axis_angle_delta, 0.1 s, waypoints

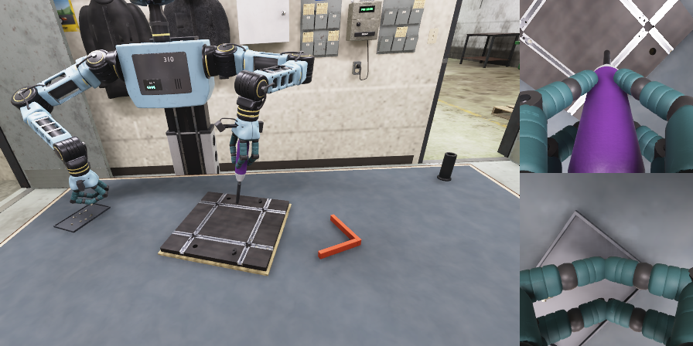R 349 -257 29, -12 -5 -99, -34 94 0, 0, tips 19 -6 107, 19 5 107, -19 5 107, -19 -5 107. L 428 300 208, -2 -19 -98, -89 -45 10, 11, tips 20 13 130, 19 -14 130, -19 -8 128, -19 9 129. Base. Camera 1162 385 548, -89 -4 -46, -2 100 -5

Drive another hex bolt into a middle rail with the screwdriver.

right position: 0.0 -0.3 0.0; rotation: 0.00 0.00 1.00 12.5; gripper: 0.1; thumb: 0.0 0.5 -0.4; index: 0.0 -0.8 -0.6; middle: 0.0 -0.8 -0.7; ring: 0.0 0.9 -0.7
left position: -1.5 -7.2 -0.6; rotation: -0.63 0.29 0.72 24.0; gripper: 0.0; thumb: -0.1 -1.3 -0.5; index: 0.0 2.1 -1.0; middle: 0.0 1.5 -0.8; ring: 0.0 -1.6 -0.9
base: 0.0 -0.1 0.0
